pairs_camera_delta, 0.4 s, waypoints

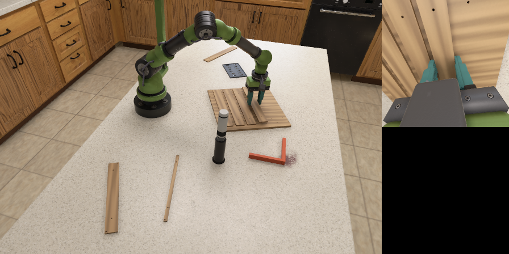R 291 -118 1264, -1 75 66, 99 -7 10, 37. Camera 772, 1 -75 -66

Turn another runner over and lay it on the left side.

position x=-1 y=+5 z=+4 grip=-4
